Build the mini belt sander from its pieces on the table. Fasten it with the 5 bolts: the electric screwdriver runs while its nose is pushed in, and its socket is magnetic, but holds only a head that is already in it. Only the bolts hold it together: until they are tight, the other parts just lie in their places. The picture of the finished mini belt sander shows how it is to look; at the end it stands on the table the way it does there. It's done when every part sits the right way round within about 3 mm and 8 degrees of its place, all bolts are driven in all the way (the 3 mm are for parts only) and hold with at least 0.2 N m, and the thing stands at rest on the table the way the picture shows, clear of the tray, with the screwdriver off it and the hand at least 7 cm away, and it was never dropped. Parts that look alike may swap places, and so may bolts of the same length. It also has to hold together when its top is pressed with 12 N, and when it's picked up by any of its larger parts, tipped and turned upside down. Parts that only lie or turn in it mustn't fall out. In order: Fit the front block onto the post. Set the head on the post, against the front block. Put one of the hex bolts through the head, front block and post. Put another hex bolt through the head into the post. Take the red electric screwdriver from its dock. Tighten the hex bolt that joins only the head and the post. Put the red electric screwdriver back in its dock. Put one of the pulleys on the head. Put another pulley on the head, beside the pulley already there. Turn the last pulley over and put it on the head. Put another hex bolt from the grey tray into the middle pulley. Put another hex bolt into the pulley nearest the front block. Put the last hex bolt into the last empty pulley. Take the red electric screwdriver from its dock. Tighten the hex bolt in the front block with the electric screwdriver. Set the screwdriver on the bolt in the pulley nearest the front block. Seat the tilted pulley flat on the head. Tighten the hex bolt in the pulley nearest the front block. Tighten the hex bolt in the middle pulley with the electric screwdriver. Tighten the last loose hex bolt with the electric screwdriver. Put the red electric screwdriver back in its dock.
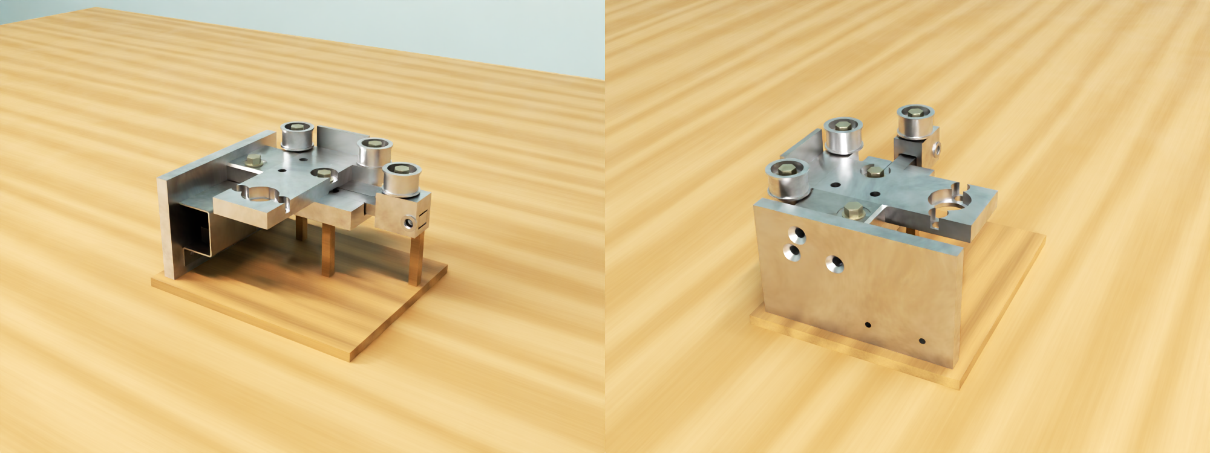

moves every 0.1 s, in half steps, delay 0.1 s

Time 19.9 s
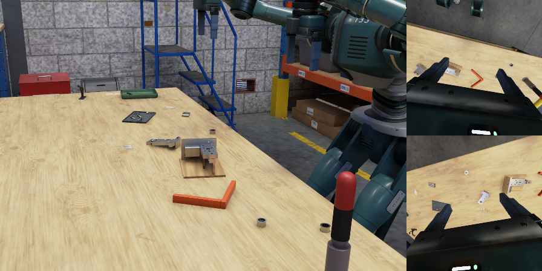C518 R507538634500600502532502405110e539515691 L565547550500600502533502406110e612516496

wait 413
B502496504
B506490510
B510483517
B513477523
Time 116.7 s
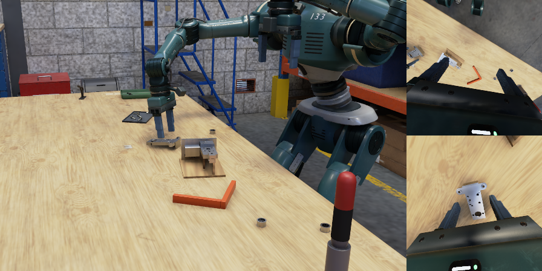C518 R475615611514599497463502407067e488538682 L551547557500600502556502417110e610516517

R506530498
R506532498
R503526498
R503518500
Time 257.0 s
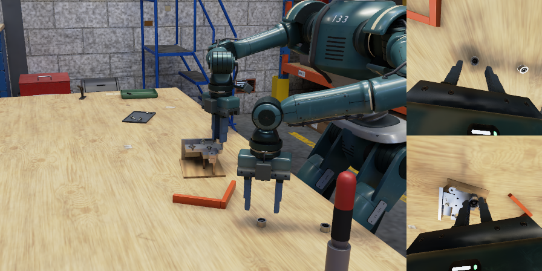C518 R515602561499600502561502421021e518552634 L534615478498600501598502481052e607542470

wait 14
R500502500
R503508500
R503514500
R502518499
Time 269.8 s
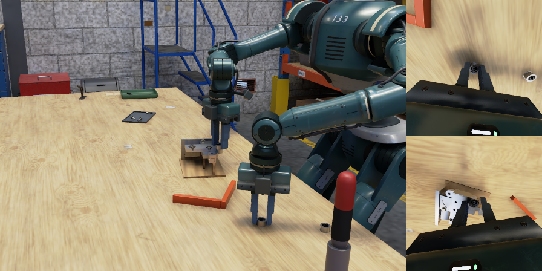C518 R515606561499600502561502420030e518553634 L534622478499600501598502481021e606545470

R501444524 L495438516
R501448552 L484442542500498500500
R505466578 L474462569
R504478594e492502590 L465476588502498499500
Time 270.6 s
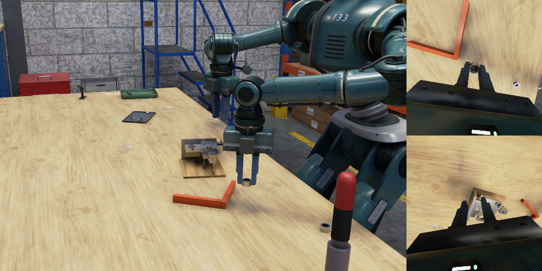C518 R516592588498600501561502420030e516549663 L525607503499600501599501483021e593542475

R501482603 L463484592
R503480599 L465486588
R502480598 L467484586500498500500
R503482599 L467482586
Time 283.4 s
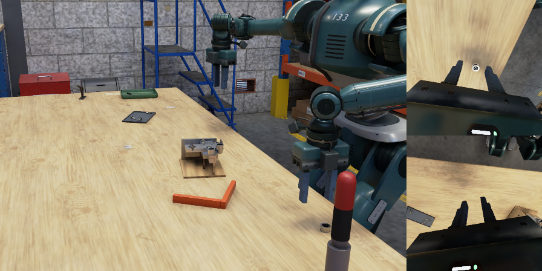C518 R518582645499600502561502420030e542537713 L565610477498600501595502531052e637535467

L512524486
L500516497
hold
hold
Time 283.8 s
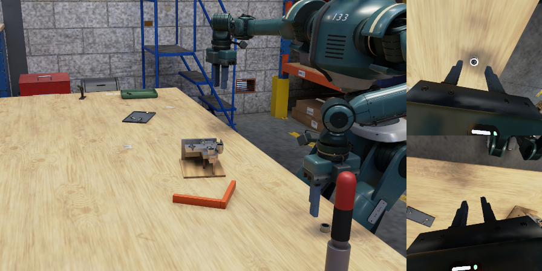C518 R518582645499600502561502420030e542537713 L568614473498600500594501533052e639535468

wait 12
L500502500500500500486
L500508500
L500518500
L500526500
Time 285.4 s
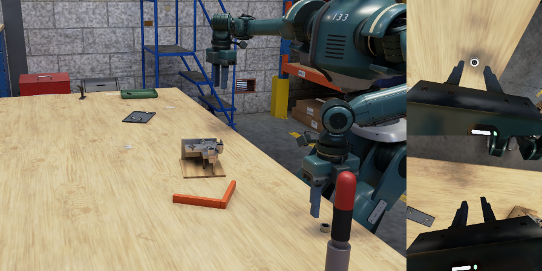C518 R518582645499600502561502420030e542537713 L568615473498600500594501533038e639535467

L500534500
L500530500
L500524500
L500512500
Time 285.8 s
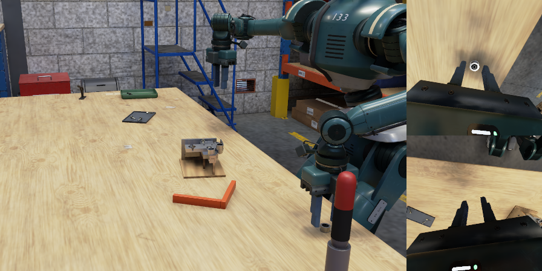C518 R518582645499600502561502420030e542537713 L568621473499600500594501533038e637537467

hold
hold
L500500500500500500462
hold
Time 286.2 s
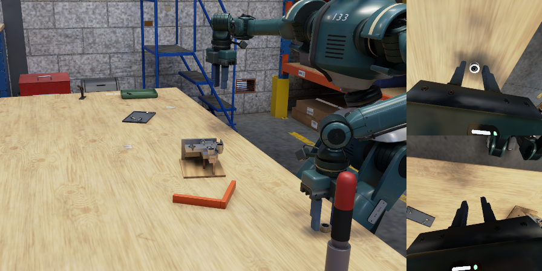C518 R518582645499600502561502420030e542537713 L568622473498600500594502533036e637537467

hold
hold
hold
hold
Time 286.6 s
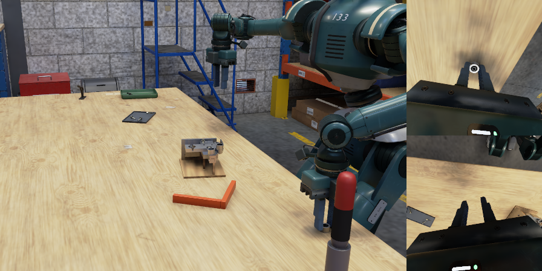C518 R518582645499600502561502420030e542537713 L568622473498600500594501533020e637537467

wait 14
R500500500499502498514 L500498500
R501500492497506492500 L500488500
R501498482497512485500 L498474501
R501494464494522475500 L495450506503498498500
R502492452490530465500 L490430517508494497500
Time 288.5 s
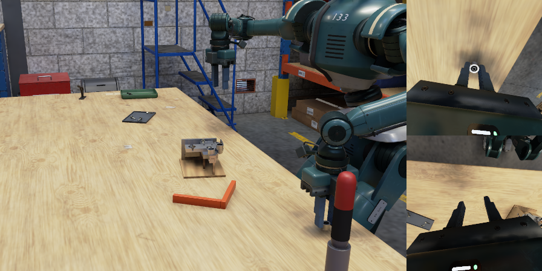C518 R519582643504600500557498418044e540538712 L568620473498600500594502533020e637536467

R503490443486534461500 L480430544520484490500
R503490443488534459500 L469444572533474484500
R501488444488534459500 L459456590542468479500e439508495
R501488444488534459500 L454460593543466478500
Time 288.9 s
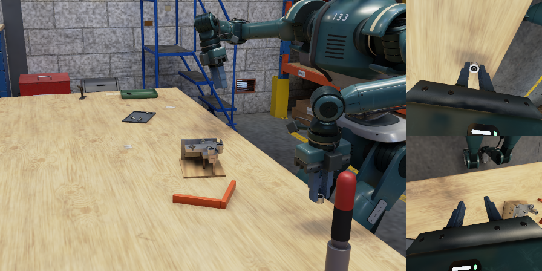C518 R519579632529595488534478408044e534541704 L564607481504599513590491542020e634536467

R500488446489534461500 L454460593542466479500
R500488443488534459500 L453458594542468479500
R498486440486534461500 L450456591543468481500
R499486438486534461500 L449454589543466481500e452510506
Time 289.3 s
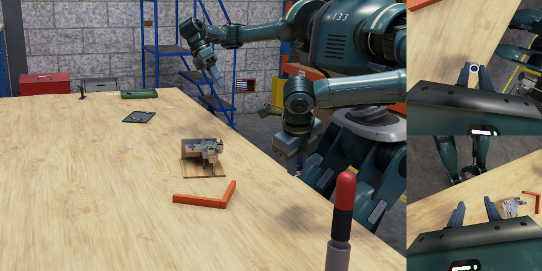C518 R520577620550582471502465406044e530545698 L555598501512589544575463555020e621538467

R497486438489534461500 L446454589543466481500
R497484438488534459500 L446454589543466478500
R495482442488534459500e499516488 L446456589545466480500
R496484444488534459500 L446456589543466481500
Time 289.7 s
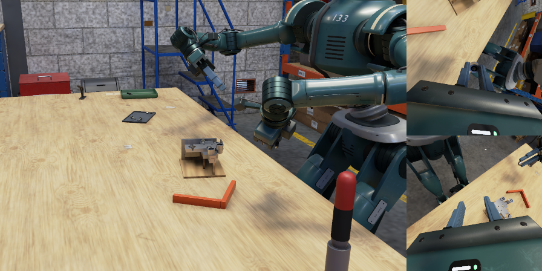C518 R519572605562559448465461415044e528551693 L543588522509566574550432554020e610542469

R493482443487536462500 L445454590543466481500
R492482442486536461500 L442452590542466479500
R491482444488534459500 L444454586542466479500
R491484444488534459500 L443454584543466481500
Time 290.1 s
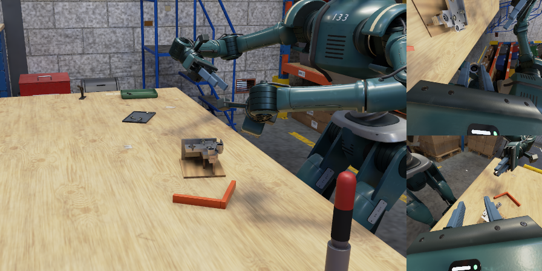C518 R517568593560535428435469431044e529556692 L532578541497540591527412540020e604547472

R490484443488534459500 L444454583543466481500e479528513
R490486443488534459500 L445454580541466482500
R488486447487534462500 L451462568537470483500
R489486451488532464500e512522496 L457470556531474485500
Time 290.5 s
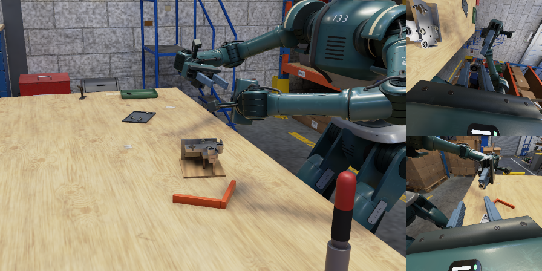C518 R514565581547512413414486451044e531563691 L520569558478513597506401515020e599554475

R492490462491524472500 L470480540520482490500
R494494475494516482500 L482484526514488495500
R495496489497510492500 L491492512
L498498504502498499500
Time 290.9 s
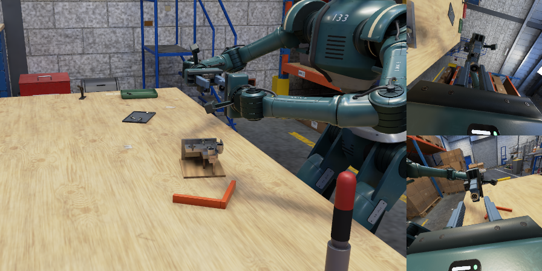C518 R512563574535500406406500465044e532565690 L515565565468502595498400502020e597557478

R500500500500500500500
hold
L500500500
hold
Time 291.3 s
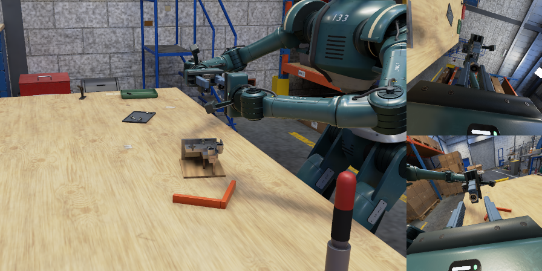C518 R512563573534500406406500466044e532566690 L515565566467502595498400501020e597557478

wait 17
R502500499500500500492
R504500492
R509500481
R510500473
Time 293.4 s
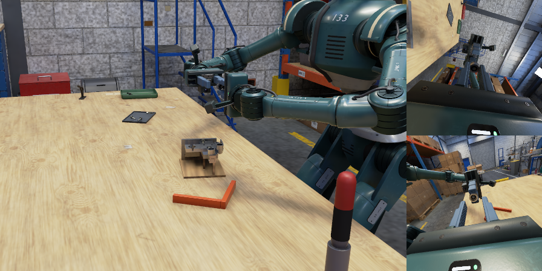C518 R513563572534500406406500466036e532566689 L515565566467502595498400501020e597557478

R510500470
R509500476
R505500484
R502500493
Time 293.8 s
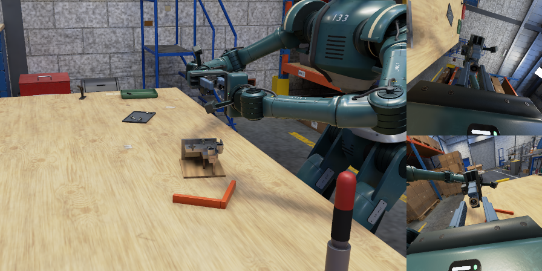C518 R515563567534500406406500466036e530567685 L515565566467502595498400501020e597557478

hold
R500500500500502500464
hold
hold
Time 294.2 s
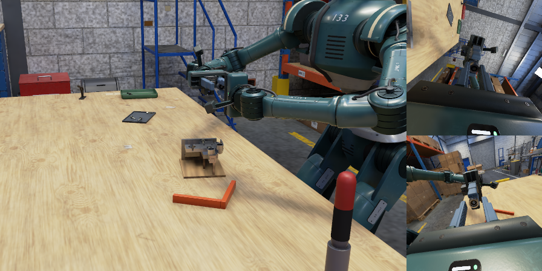C518 R515563566533500406406500467026e530567685 L515565566467502595498400501020e597557478

R500500500
hold
hold
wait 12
L500500500500500500515
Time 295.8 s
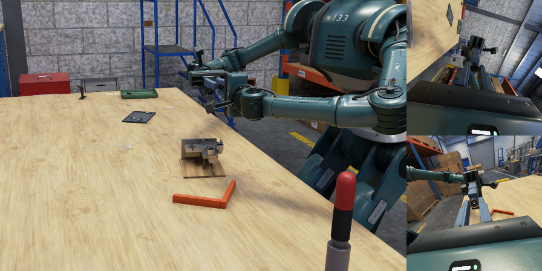C518 R515563566533500406406500467021e530567686 L514565566467502595498400501020e597557478

hold
hold
hold
R499500506 L500500497
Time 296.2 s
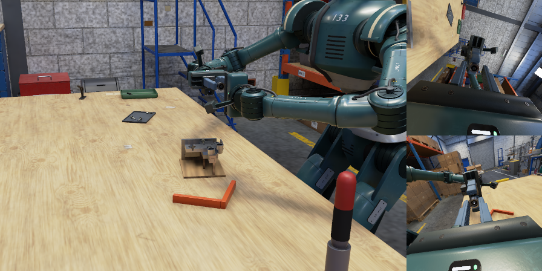C518 R515563566533500406406500467021e530567686 L515565566467502595498400501035e597557478

R496498515 L503502490
R493504525508498501500 L506502478
R492520526523498508500 L512502462
R494534519538498514500 L521498447
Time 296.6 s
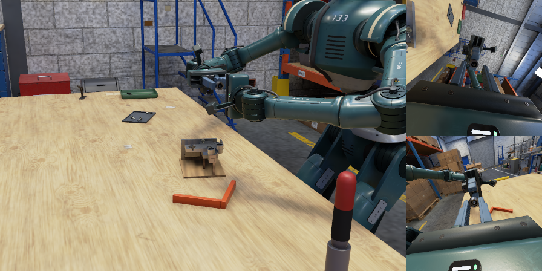C518 R514564570534507406406501466021e530563689 L516565561467502594498400501035e600557476

R499542508549498519500 L529490439
R501544502555498521500 L537482436
R502546499557498520500 L541478438
R501546502557498520500 L545474440
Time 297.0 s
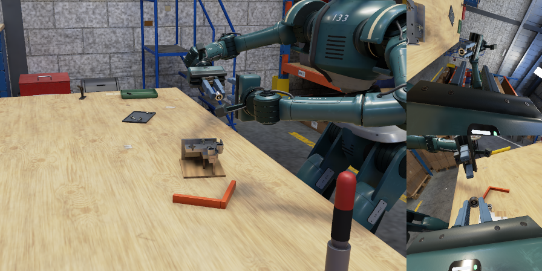C518 R514574571531545416406500465021e524549688 L523562548467502594498400501035e610553472

R501544502555498521500 L546472441
R501542502555498521500e467432448 L546472441
R501544502555498521500 L546472441e555466487
R498542504555498521500 L546472441
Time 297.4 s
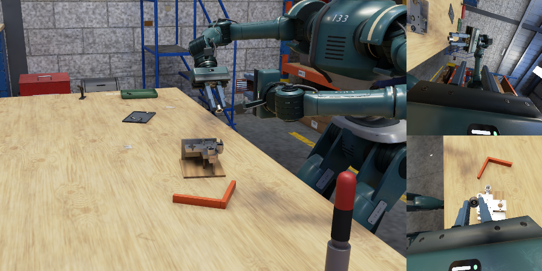C518 R515584570523578442407501464021e517536677 L533556536467502594498400501035e623547468

R499540506555498521500 L543474444
R499540506555500521500 L536480451
R496538505555498521500 L529484459
R496538505551498519500 L522486469
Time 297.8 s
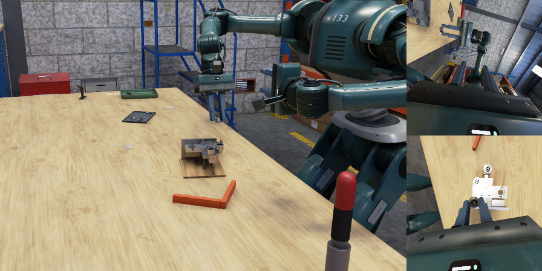C518 R514593571511597477407502463021e513527659 L540552525467502594498400501035e632541467

R499542506543498515500 L513490481
R499540506531500512500 L506494491
R500532503515500507500
R500520500
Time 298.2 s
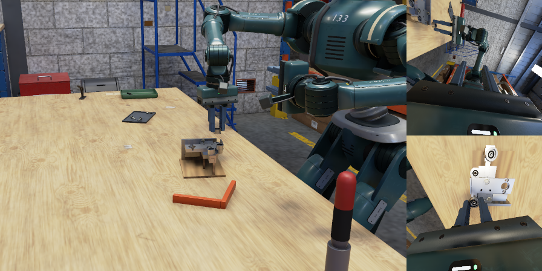C518 R514601572502600501407502463021e513526646 L542550523467502594498400501035e634540467

R502510499 L500500500
hold
hold
hold
hold
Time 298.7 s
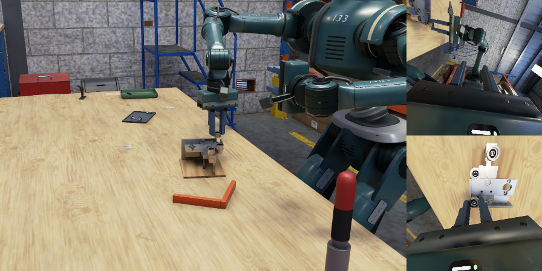C518 R514602572502600500407502463021e513526646 L542550523467502595498400501035e634540467

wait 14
R500502500
R498510501
R498516501
R498516501
R497514500
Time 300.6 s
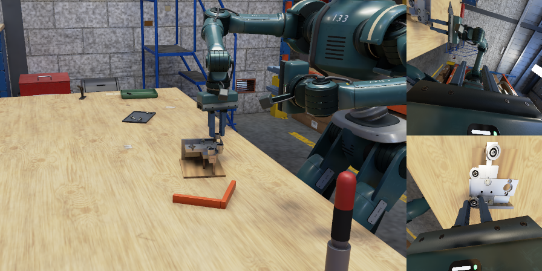C518 R514604572502600500407502463021e513528645 L542550523467502595498400501035e634540467

R499512498
R500508500
hold
hold
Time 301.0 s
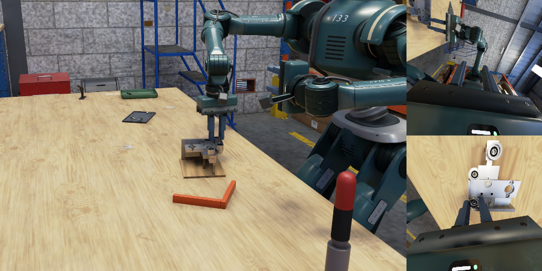C518 R514606572502600500407502463021e513529645 L542550523467502595498400501035e634540467

hold
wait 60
R500500500500500500515
R500500500500500500509
hold
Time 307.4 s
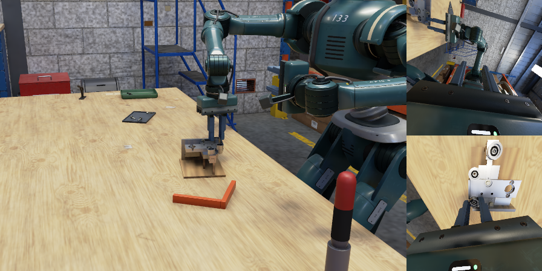C518 R514606572502600500407502463030e513529645 L542550523467502595498400501035e634540467

hold
R500498500
R502490499
R502476499
R500464500
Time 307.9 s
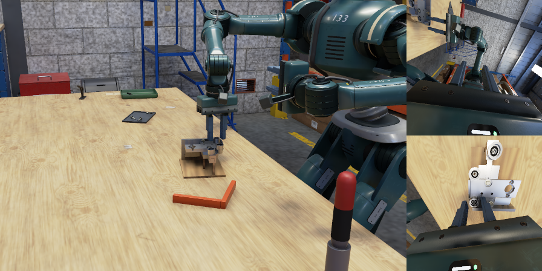C518 R514606572502600500407502463030e513528645 L542550523467502595498400501035e634540467

R497458500
R497466500
R497478500
R498490501
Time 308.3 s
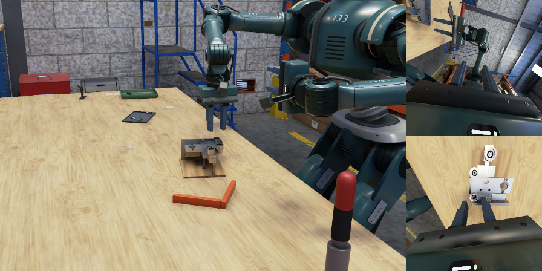C518 R514598572502600500407502463030e513524646 L542550523467502595498400501035e634540467

hold
hold
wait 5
B500498502
B499493505
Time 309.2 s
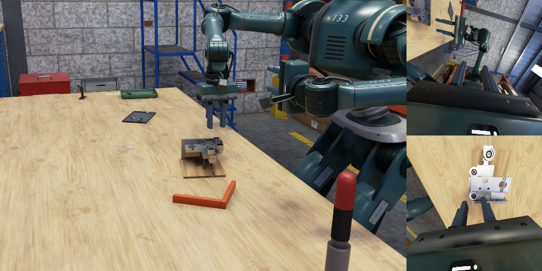C518 R513597572502600500407502463030e513524647 L542550523467502594498400501035e634540467

B498487509
B497481513
B497476517
B496472520
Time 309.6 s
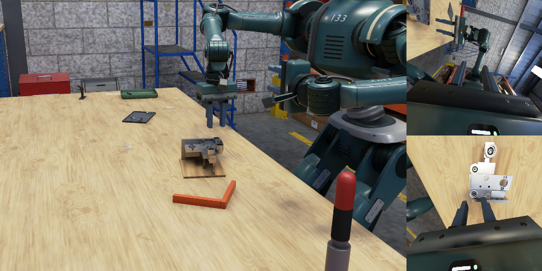C518 R513597575502600500408502460030e510524650 L544550526465502593498400501035e637540475

B496468523
B495465526
B495463527
B495462527
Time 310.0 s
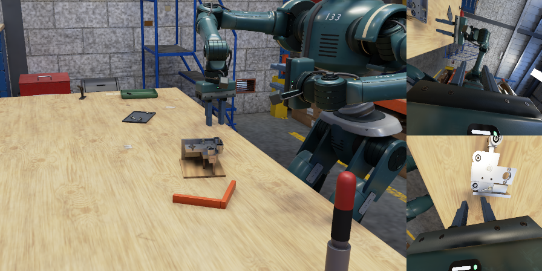C518 R513597581502600500411502454030e504524656 L546550534458502591498400501035e643540491

B496462527
B496463527
L500500500 B495464526
B495467524
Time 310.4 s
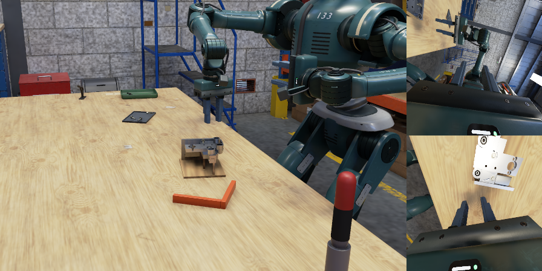C518 R511597588502600501415502447030e497524662 L548550544451502587498400501035e649540508

B496470522
B497474519
B497478516
B497483513
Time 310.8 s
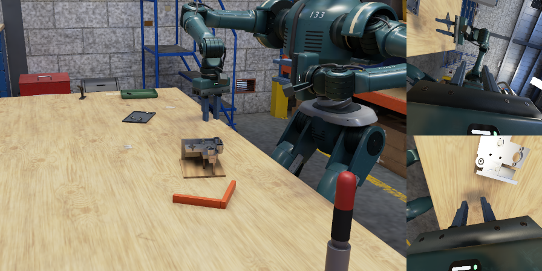C518 R510597593502600501419502442030e491524666 L549550552446502584498400501035e652540521

B498488509
hold
hold
hold
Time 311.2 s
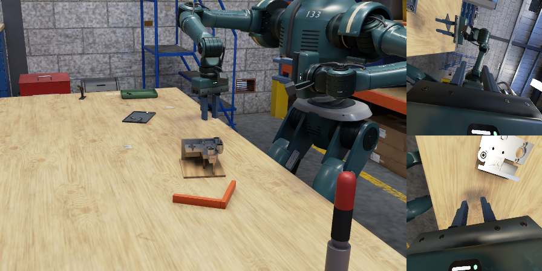C518 R509597595502600501420502440030e490524667 L550550555444502583498400501035e653540525

hold
hold
hold
hold
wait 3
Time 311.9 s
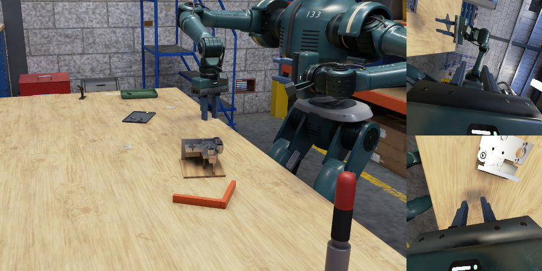C518 R509597595502600501420502440030e490524667 L550550555444502583498400501035e653540524

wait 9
R497500502500502500500
R491502512500510500500
R479504525500522500500
R464506542500538500500
R451506556500550500500
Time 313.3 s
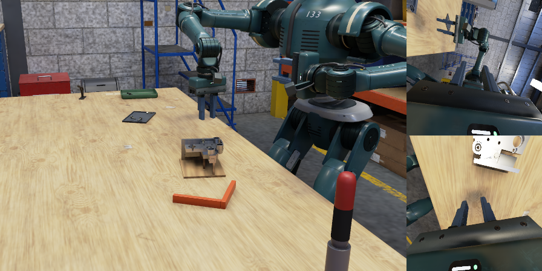C518 R506597598502600500414502449030e489524669 L550550555444502583498400501035e653540524

R447508563500556500500
R447510563500558500500
R447510563500560500500
R449508565500560500500
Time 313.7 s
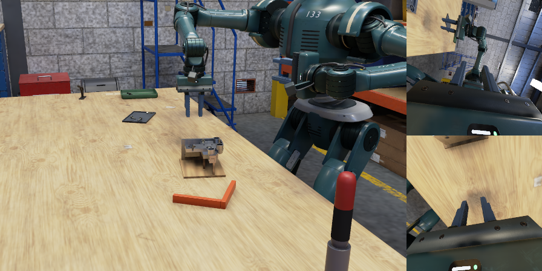C518 R494599612502600499400502493030e486525686 L550550555444502583498400501035e653540524

R448510568502560499500
R449510565502558499500e501496559
R447510563501558502500
R446510565501560502500
